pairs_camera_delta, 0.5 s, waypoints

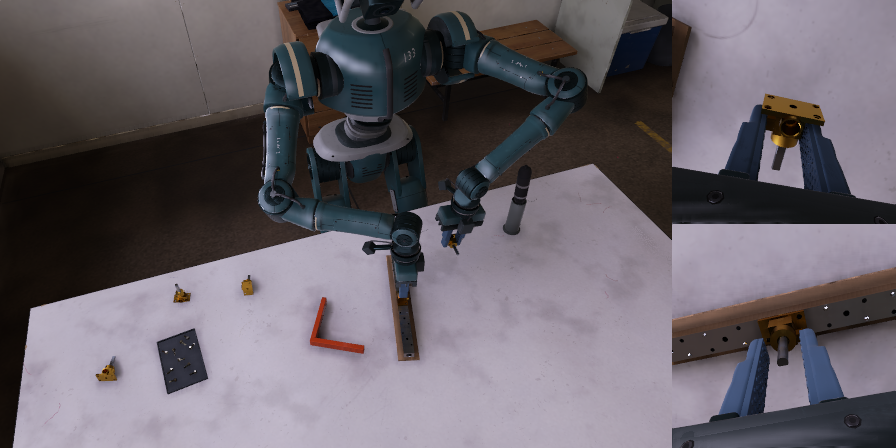R 165 157 1297, 5 70 72, -2 -72 70, 26. L 305 45 1390, -8 67 74, 97 -13 22, 26. Base. Camera 1123, -5 -69 -72

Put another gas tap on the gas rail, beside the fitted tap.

R: position x=-3 y=-67 z=-26 rotation rx=+1.1 ry=+6.9 rz=-8.6 | L: position x=-29 y=-18 z=-22 rotation rx=-11.0 ry=+16.5 rz=+38.2 grip=-26 | base forward=+0 left=+0 turn_left=+0.0
